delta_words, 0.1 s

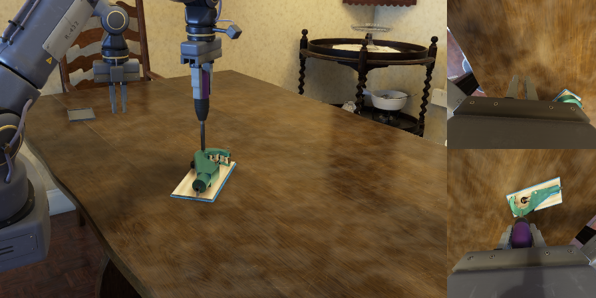R -46 317 1155, 1 100 0, -46 0 -89, 35. L -263 388 1248, 0 100 -1, 98 0 22, 13. Base. Camera 511, 0 37 93, 100 -1 0

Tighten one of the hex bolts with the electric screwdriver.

R down 5 away 1 tipaway 0 close 35 L right 0 B500500500
